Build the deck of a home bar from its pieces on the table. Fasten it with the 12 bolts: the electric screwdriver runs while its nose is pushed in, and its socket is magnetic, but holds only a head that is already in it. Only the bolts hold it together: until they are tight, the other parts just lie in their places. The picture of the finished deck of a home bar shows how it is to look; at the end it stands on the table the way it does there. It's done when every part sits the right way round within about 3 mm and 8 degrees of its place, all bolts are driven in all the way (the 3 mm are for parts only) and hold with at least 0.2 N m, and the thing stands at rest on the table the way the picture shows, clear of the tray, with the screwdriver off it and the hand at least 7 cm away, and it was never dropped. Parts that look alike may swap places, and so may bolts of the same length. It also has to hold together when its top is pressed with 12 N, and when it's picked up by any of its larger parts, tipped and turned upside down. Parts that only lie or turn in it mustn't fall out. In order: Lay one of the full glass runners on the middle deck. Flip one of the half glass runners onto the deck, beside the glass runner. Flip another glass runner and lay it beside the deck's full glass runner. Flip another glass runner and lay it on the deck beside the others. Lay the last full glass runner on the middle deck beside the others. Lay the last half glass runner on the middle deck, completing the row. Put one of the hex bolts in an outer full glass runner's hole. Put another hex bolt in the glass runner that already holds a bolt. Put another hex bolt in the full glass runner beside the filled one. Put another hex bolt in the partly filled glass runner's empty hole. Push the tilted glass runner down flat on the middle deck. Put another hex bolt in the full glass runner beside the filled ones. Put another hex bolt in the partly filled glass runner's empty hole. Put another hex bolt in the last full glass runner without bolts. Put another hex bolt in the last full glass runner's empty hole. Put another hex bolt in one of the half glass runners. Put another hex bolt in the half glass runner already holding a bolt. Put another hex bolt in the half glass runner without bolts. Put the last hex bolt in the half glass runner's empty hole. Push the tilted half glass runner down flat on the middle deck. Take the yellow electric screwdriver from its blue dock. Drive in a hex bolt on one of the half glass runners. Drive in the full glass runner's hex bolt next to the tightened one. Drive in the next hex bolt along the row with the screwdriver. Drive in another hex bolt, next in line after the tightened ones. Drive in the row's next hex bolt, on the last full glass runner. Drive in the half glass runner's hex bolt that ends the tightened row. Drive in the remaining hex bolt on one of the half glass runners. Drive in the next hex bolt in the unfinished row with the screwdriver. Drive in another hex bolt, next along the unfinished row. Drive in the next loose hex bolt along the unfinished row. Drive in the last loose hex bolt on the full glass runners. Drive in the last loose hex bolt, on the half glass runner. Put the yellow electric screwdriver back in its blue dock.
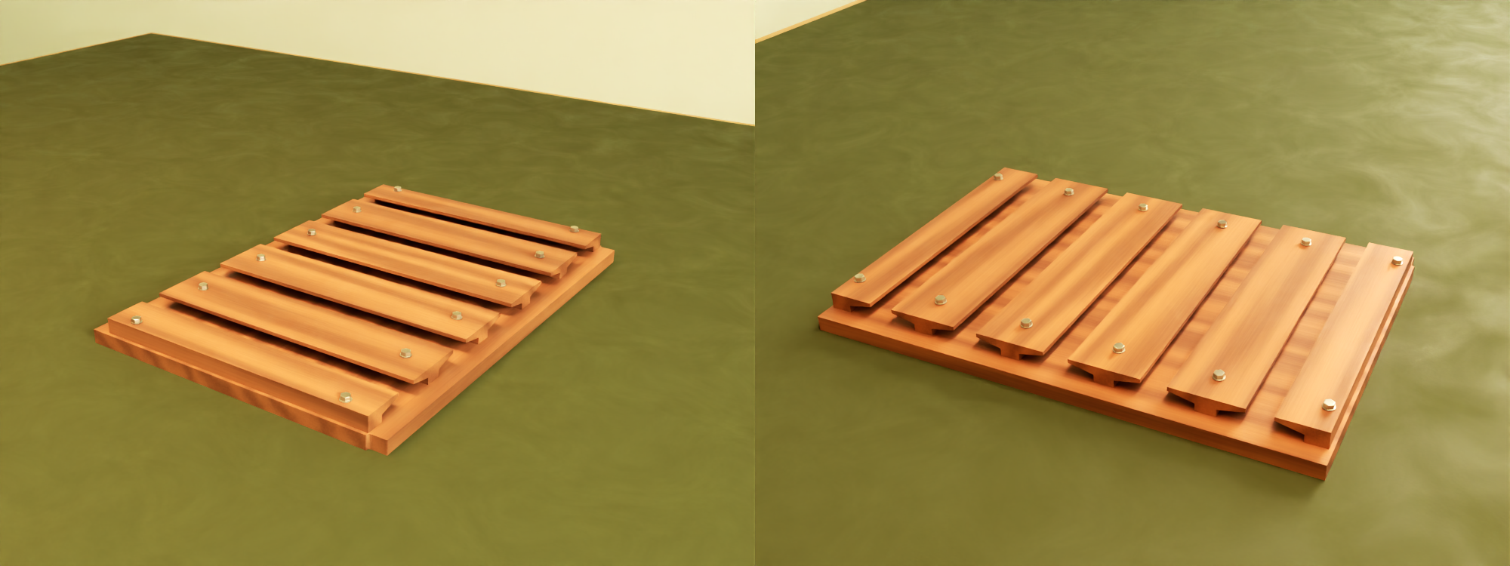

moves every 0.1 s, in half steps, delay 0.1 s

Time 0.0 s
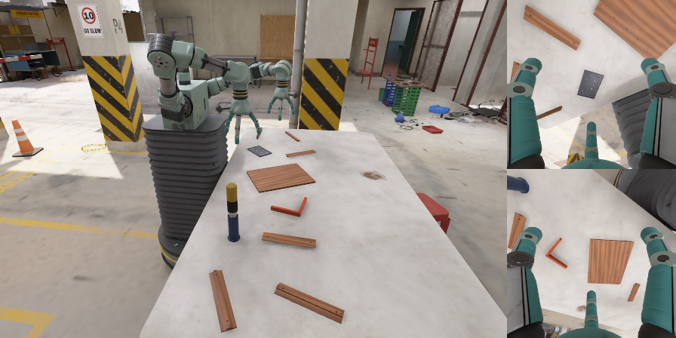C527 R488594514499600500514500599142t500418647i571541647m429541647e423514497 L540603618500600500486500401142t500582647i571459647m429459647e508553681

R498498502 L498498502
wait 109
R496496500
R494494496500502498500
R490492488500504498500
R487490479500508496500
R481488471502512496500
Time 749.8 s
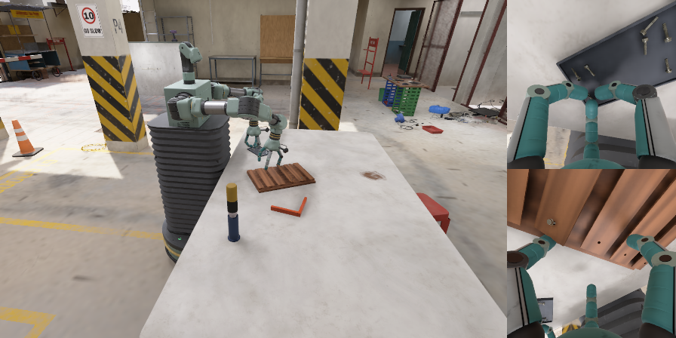C527 R522663582479598493407478470110t500437647i554531647m446531647e495573538 L502668653500600500562500422012t500514633i512493633m488493633e503598722

hold
hold
hold
hold
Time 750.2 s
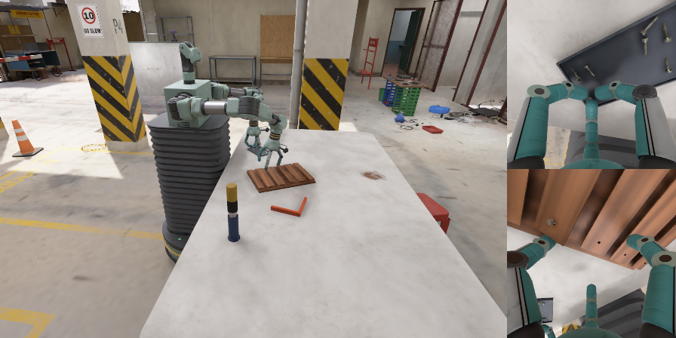C527 R522663582479598493407478470110t500437647i554531647m446531647e495573538 L502668653500600500562500422012t500514633i512493633m488493633e503598722

hold
hold
hold
hold
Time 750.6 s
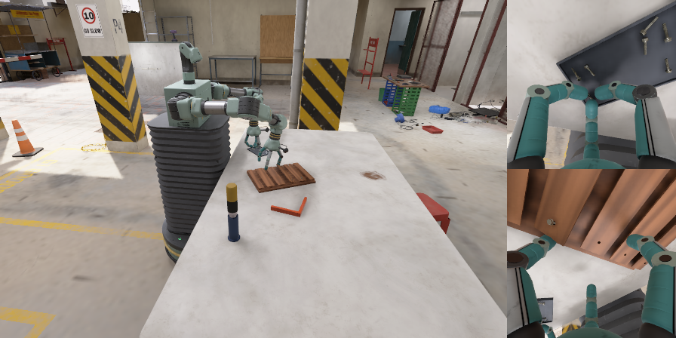C527 R522663582479598493407478470110t500437647i554531647m446531647e495573538 L502668653500600500562500422012t500514633i512493633m488493633e503598722

hold
hold
hold
hold
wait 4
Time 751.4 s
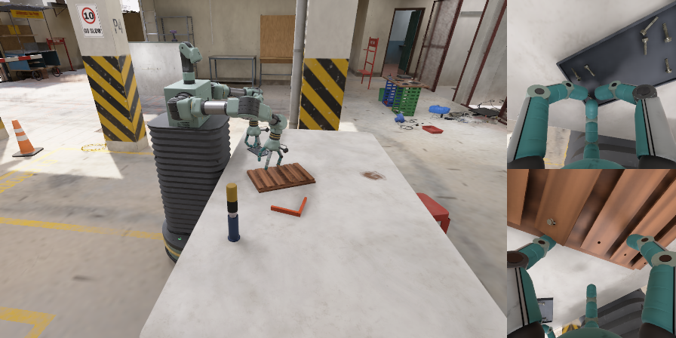C527 R522663582479598493407478470110t500437647i554531647m446531647e495573538 L502668653500600500562500422012t500514633i512493633m488493633e503598722

hold
hold
hold
R498498500
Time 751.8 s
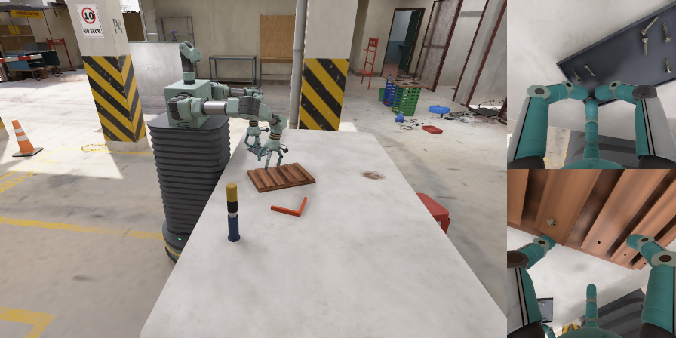C527 R522663582479598493407478470110t500437647i554531647m446531647e495573538 L502668653500600500562500422012t500514633i512493633m488493633e503598722

R498498502
R496496504
R496496506
R496496506
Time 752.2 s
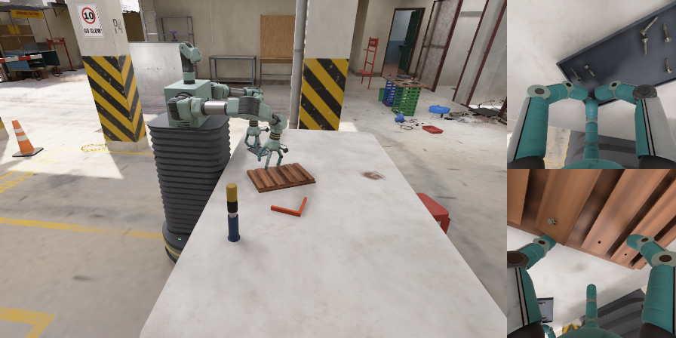C527 R522663583479598493407478470110t500437647i554531647m446531647e495573538 L502668653500600500562500422012t500514633i512493633m488493633e503598722

R496496506
R496494506
R496490506
R496484506
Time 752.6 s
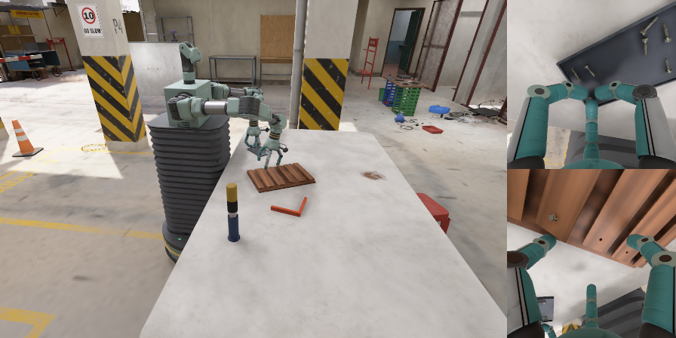C527 R521663584479598493407478470110t500437647i554531647m446531647e495572538 L502668653500600500562500422012t500514633i512493633m488493633e503598722

R496478504
R496472500
R498464494
R501460482
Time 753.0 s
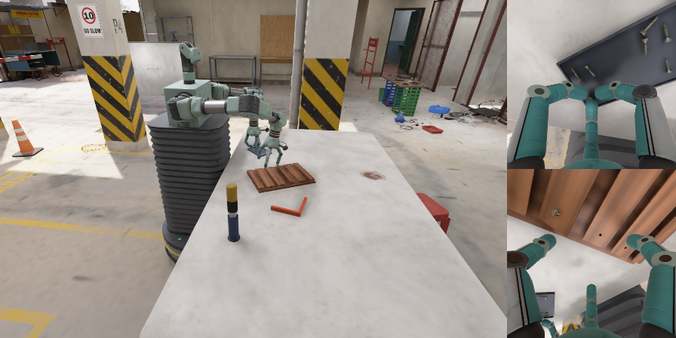C527 R521660584479598493407478470110t500437647i554531647m446531647e495571538 L502668653500600500562500422012t500514633i512493633m488493633e503598722

R501458470
R504464450
R509472430
R513480410
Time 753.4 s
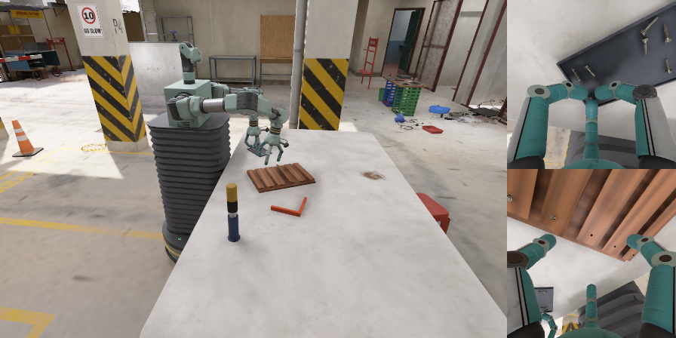C527 R522654580479598493407478470110t500437647i554531647m446531647e493567536 L502668653500600500562500422012t500514633i512493633m488493633e503598722

R514484396
R514486390
R514486386
R514486386
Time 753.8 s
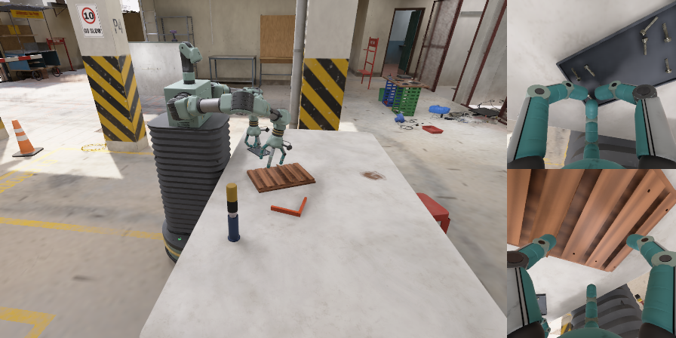C527 R524652565479598494407478470110t500437647i554531647m446531647e489565527 L502668653500600500562500422012t500514633i512493633m488493633e503598722

R512486388
R512488398
R509490412
R507492434
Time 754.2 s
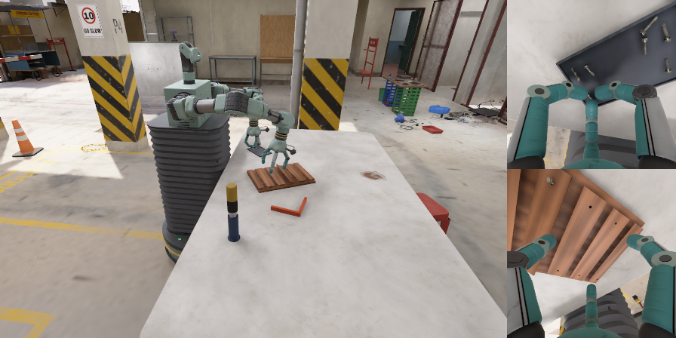C527 R527650547479598494407478470110t500437647i554531647m446531647e483564518 L502668653500600500562500422012t500514633i512493633m488493633e503598722

hold
hold
hold
hold
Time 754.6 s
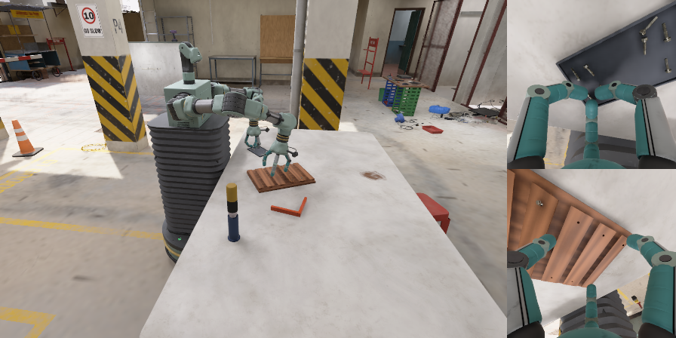C527 R527650542479598494407478470110t500437647i554531647m446531647e481564516 L502668653500600500562500422012t500514633i512493633m488493633e503598722

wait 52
R498498500
R498506498
R496514496
R494524492
R492528490e502532492
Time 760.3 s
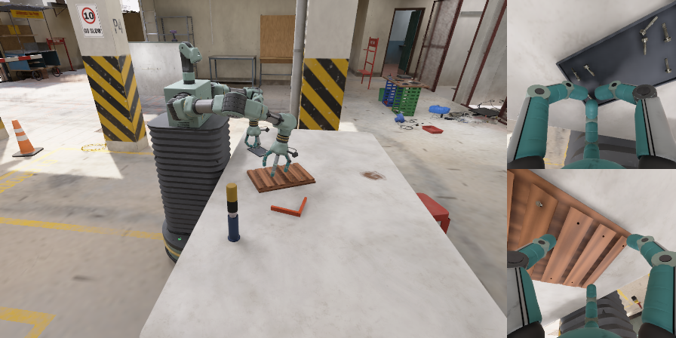C527 R527652541479598493407478470110t500437647i554531647m446531647e482565516 L502668653500600500562500422012t500514633i512493633m488493633e503598722

R492530488
R492530490
R494526492
R496520498
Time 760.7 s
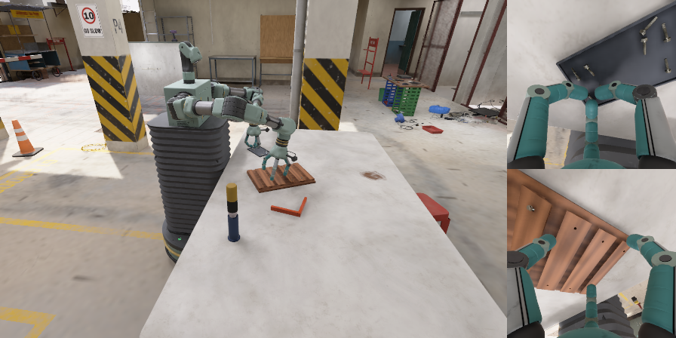C527 R527656540479598493407478470110t500437647i554531647m446531647e481568515 L502668653500600500562500422012t500514633i512493633m488493633e503598722

R498514500
R498512500
R500512502
R500510502
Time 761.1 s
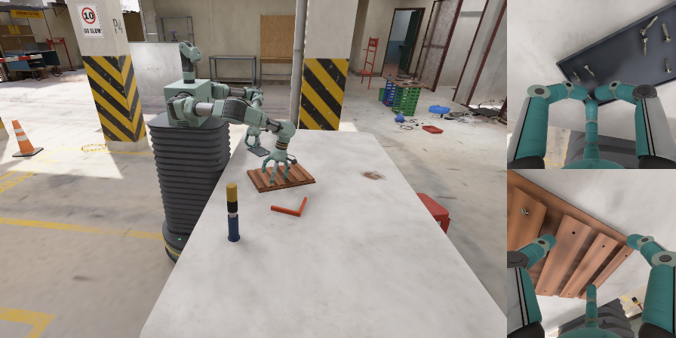C527 R526659539479598493407478470110t500437647i554531647m446531647e482570515 L502668653500600500562500422012t500514633i512493633m488493633e503598722

R502506502
hold
R502498502
R504496502
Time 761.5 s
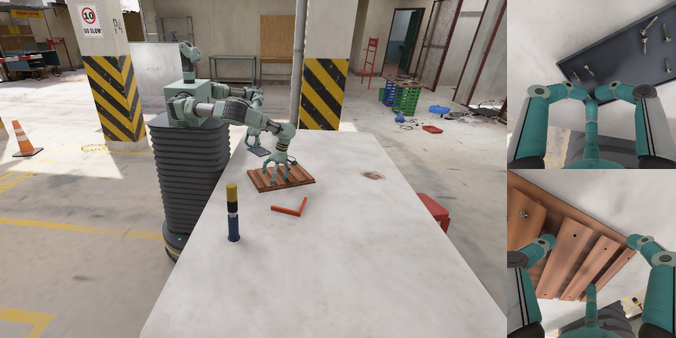C527 R527661540479598493407478470110t500437647i554531647m446531647e482572515 L502668653500600500562500422012t500514633i512493633m488493633e503598722

R504496502
R504498502
R504498502
hold
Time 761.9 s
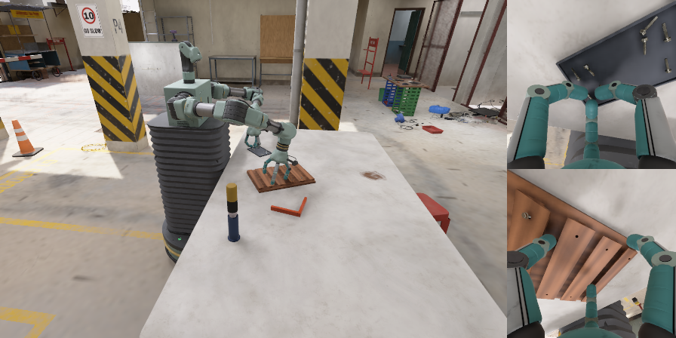C527 R528660540479598493407478470110t500437647i554531647m446531647e483572516 L502668653500600500562500422012t500514633i512493633m488493633e503598722

hold
hold
hold
hold
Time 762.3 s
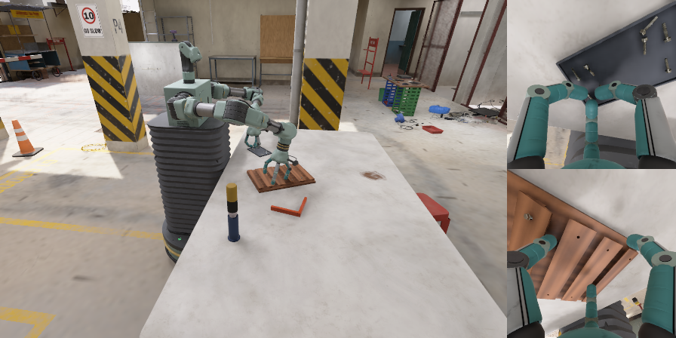C527 R528660540479598494407478470109t500438647i554531647m446531647e483572516 L502668653500600500562500422012t500514633i512493633m488493633e503598722

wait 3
Rt500498500
R500498502
hold
R502498504t500498499
hold
Rt500497499
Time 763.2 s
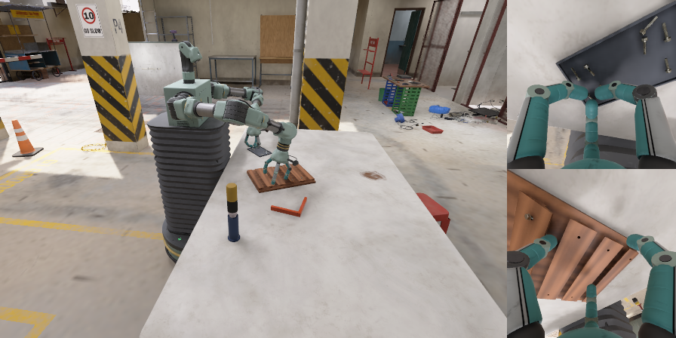C527 R528660540479598493407478470109t500438647i554531647m446531647e483572516 L502668653500600500562500422012t500514633i512493633m488493633e503598722

hold
Rt500500501
hold
hold
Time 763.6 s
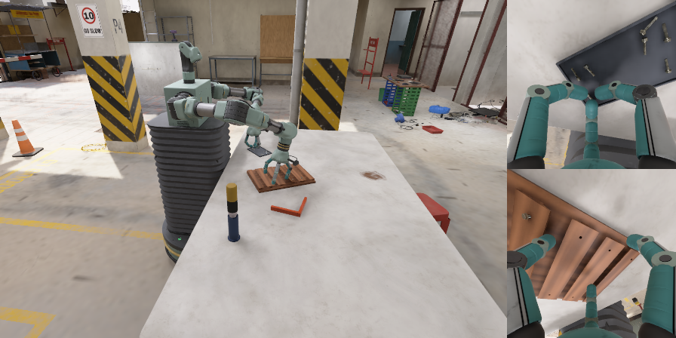C527 R529661540479598493407478470110t500437646i554531647m446531647e483572517 L502668653500600500562500422012t500514633i512493633m488493633e503598722

hold
hold
hold
hold
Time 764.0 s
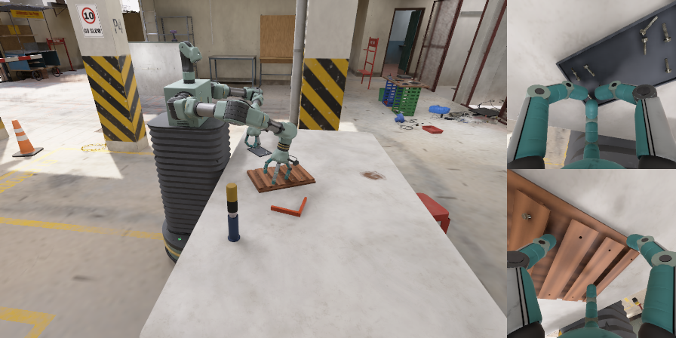C527 R529661540479598493407478470110t500437647i554531647m446531647e483572517 L502668653500600500562500422012t500514633i512493633m488493633e503598722

hold
hold
hold
hold
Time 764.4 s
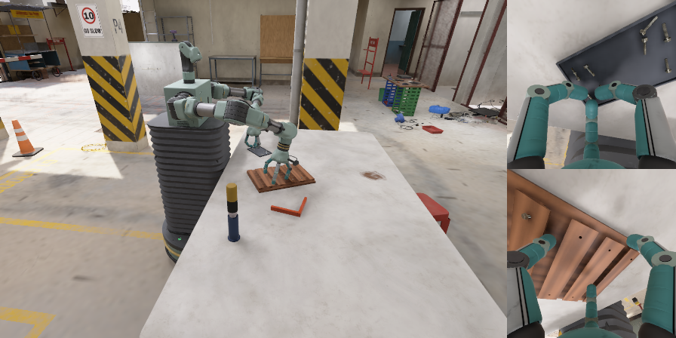C527 R529661540479598493407478470110t500437647i554531647m446531647e483572517 L502668653500600500562500422012t500514633i512493633m488493633e503598722

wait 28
R496496500
hold
R494496498
R492498498
R492498500
R492498500
R492496500
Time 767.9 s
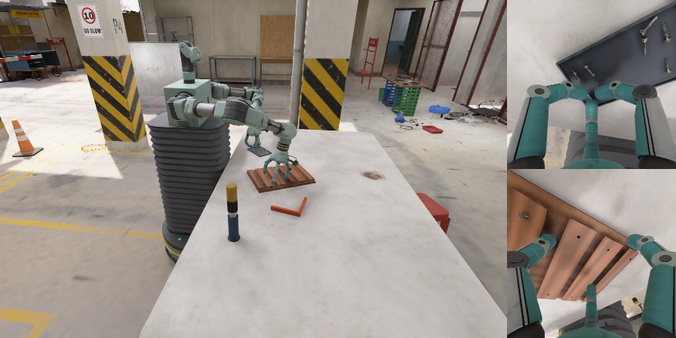C527 R528661540479598493407478470110t500437647i554531647m446531647e483572516 L502668653500600500562500422012t500514633i512493633m488493633e503598722

hold
R492496500
R492496500
R492494500
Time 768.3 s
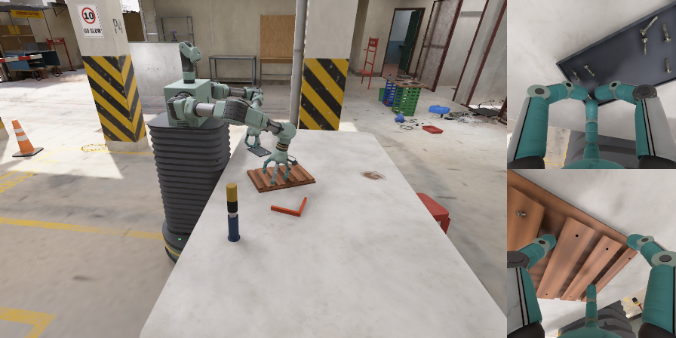C527 R527660540479598493407478470110t500437647i554531647m446531647e482572516 L502668653500600500562500422012t500514633i512493633m488493633e503598722

R494492500
R494486500
R496480500t500502500i499499500m501499500
R500476506500500498500t500506500i494496500m507496500
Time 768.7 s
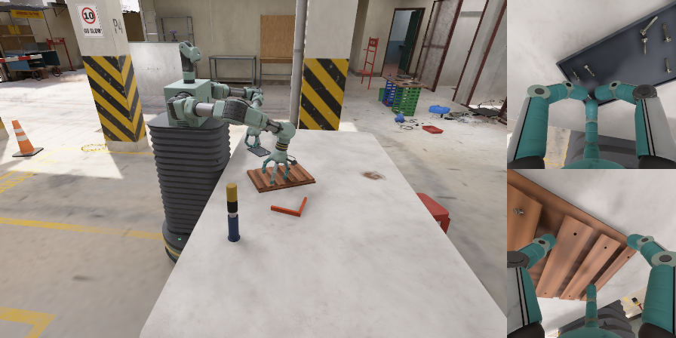C527 R527660540479598493407478470110t500437647i554531647m446531647e482571515 L502668653500600500562500422012t500514633i512493633m488493633e503598722

R503474514500500496500t500515500i482490500m519489500
R511476530502500492500t500526497i468482495m532482495
R518478545502500490500t500532494i462479489m537479489
R524480559505500486500t500527493i470483489m529483489
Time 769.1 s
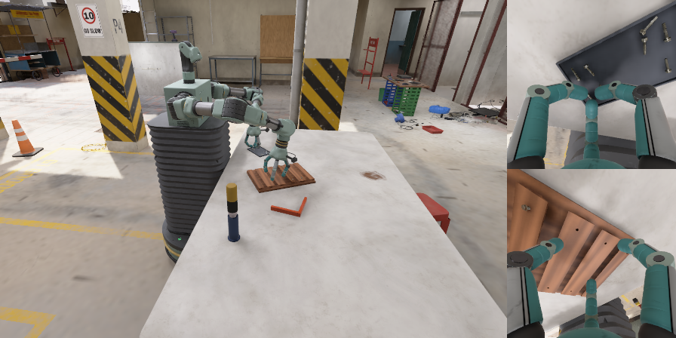C527 R527657541481598494407480470073t500452647i538522647m463521646e482569515 L502668653500600500562500422012t500514633i512493633m488493633e503598722

R526478565505500484500t500493502i513507503m487507504
R525478569505500484500t500481505i525514508m475514508
R525478569505500484500t500492504i516509507m485509507
R527480569507500484500t500497500i507504501m493504501
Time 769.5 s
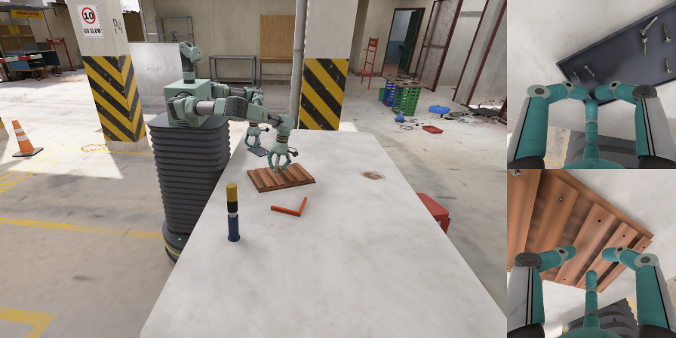C527 R531654550488599496406487469053t500462646i529517645m471516645e483568518 L502668653500600500562500422012t500514633i512493633m488493633e503598722

R529480567507500484500t500503500i498499500m501499500
R528482563507500486500t500502499i496498499m504498499
R522484555504500488500t500508499i490494498m511494498
R515490539502500490500t500514496i482489494m519490494
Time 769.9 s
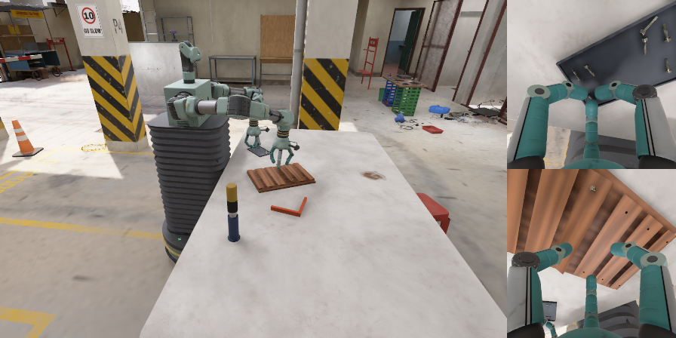C527 R536651561496600498405495469061t500461646i533519646m467519646e486567521 L502668653500600500562500422012t500514633i512493633m488493633e503598722

Rt500499501i503501501m497502501
Ri508505502
hold
hold
